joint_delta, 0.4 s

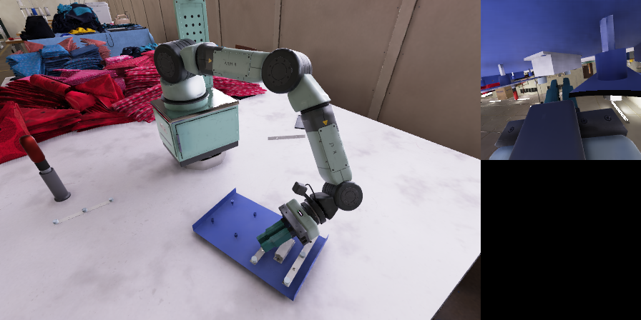R joints -25 83 -15 66 -41 78 -35, 506 -77 60, -19 -91 -36, 98 -20 0, 11. Camera 772 -308 553, -69 44 -58, 56 83 -3

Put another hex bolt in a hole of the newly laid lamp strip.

R553383548628518335491503
